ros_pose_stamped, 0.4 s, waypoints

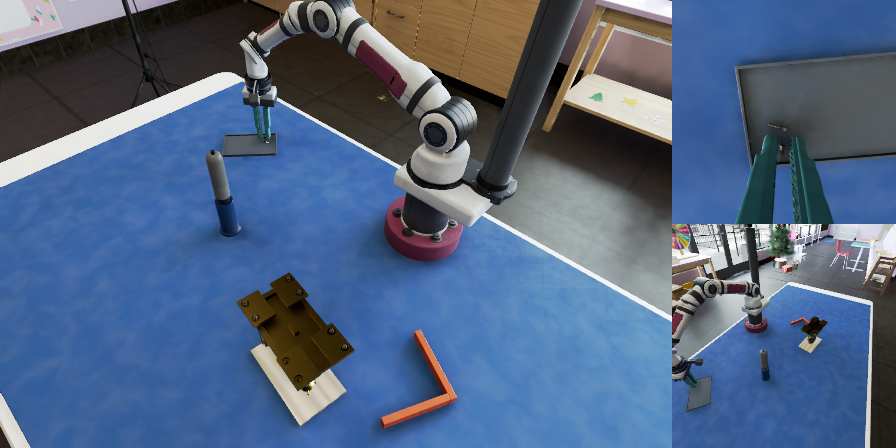R 19 -527 24, 1 -1 -100, 61 -79 1, 11. Camera 628 296 724, -51 -46 -73, -68 73 2
pose: {position: {x: 0.0190, y: -0.5268, z: 0.0243}, orientation: {x: 0.947, y: 0.322, z: 0.000, w: 0.007}}
gripper: {position: 0.0106}

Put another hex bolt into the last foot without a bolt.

pose: {position: {x: 0.0183, y: -0.5268, z: 0.0173}, orientation: {x: 0.947, y: 0.321, z: 0.000, w: 0.007}}
